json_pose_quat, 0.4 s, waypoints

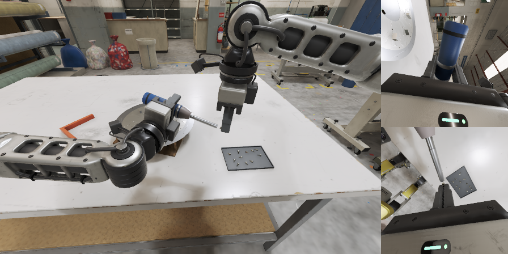R 415 -115 168, 0 1 -100, 93 -38 0, 2. L 488 11 192, 93 -37 -1, -8 -23 97, 34. Base. Head -4 38. Camera 126 -6 397, 78 -6 -62, -7 -100 0
{"right": {"position": [0.415, -0.115, 0.168], "rotation": [0.004, -0.830, -0.558, -0.003], "gripper": 0.002}, "left": {"position": [0.488, 0.011, 0.192], "rotation": [0.530, 0.632, 0.322, 0.464], "gripper": 0.034}, "base": [0.000, 0.000, 0.000], "head": [-0.072, 0.665]}

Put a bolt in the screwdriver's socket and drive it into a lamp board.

{"right": {"position": [0.416, -0.114, 0.168], "gripper": 0.000}, "left": {"position": [0.487, 0.011, 0.193], "rotation": [0.531, 0.632, 0.322, 0.464], "gripper": 0.000}}
